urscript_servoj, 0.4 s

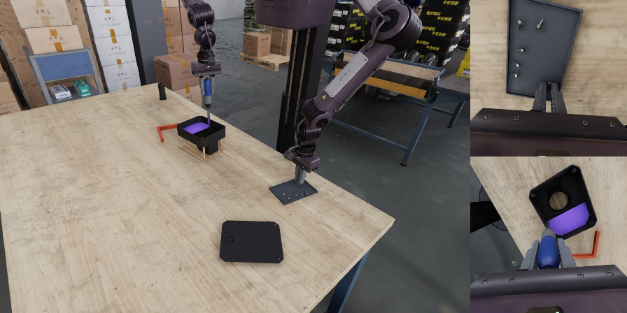R joints 94 31 -123 114 -61 -9 94, 371 -123 1005, -1 -1 -100, 97 -26 0, 30. L joints 45 59 -110 88 -29 -20 -74, 282 338 776, 0 0 -100, -10 -99 0, 8. Torso joints 925. Base. Camera 962 785 1394, -53 -64 -55, -78 63 1
servoj([1.6369, 0.5450, -2.1433, 1.9877, -1.0594, -0.1583, 1.6443]) # right
rq_move(185) # right
servoj([0.7837, 1.0236, -1.9237, 1.5301, -0.5018, -0.3439, -1.2852]) # left
rq_move(237) # left
set_torso([0.925])
set_base([0.000, 0.000, 0.0000])

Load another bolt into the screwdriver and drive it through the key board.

servoj([1.6288, 0.5440, -2.1460, 1.9838, -1.0529, -0.1670, 1.6415]) # right
rq_move(255) # right
rq_move(235) # left
set_base([0.000, 0.000, 0.0001])
